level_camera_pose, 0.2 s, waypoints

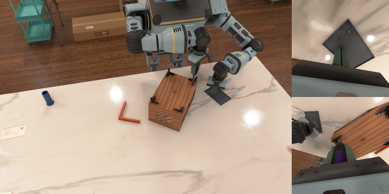R 259 802 870, 2 100 0, -69 1 -72, 29. L 429 1067 935, 0 100 0, 94 0 -34, 2. Base. Camera 1082, -1 76 65, 100 1 0
R565700467502600500431501428029 L607767484500600500594500466002 B500500500

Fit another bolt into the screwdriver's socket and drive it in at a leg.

R565702467501600500430501428000 L607767484500600500594500466005
